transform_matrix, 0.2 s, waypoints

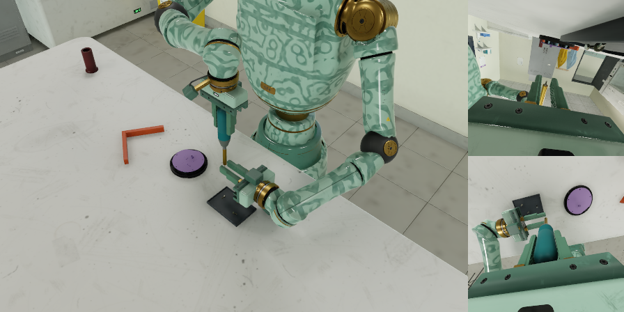R 462 113 984, 0 0 -100, 0 -100 0, 33. L 461 123 841, 0 -100 -3, 100 0 0, 18. Camera 989 649 1630, -51 -49 -71, -69 72 0
right matrix: 1.000 -0.003 -0.001 0.462 -0.003 -1.000 0.001 0.113 -0.001 -0.001 -1.000 0.984; gripper: 0.033
left matrix: 0.001 1.000 -0.002 0.461 0.025 -0.002 -1.000 0.123 -1.000 0.001 -0.025 0.841; gripper: 0.018

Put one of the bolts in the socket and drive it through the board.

right matrix: 1.000 0.001 -0.001 0.462 0.001 -1.000 0.001 0.107 -0.001 -0.001 -1.000 0.986; gripper: 0.023
left matrix: 0.000 1.000 -0.002 0.461 0.026 -0.003 -1.000 0.123 -1.000 0.000 -0.026 0.840
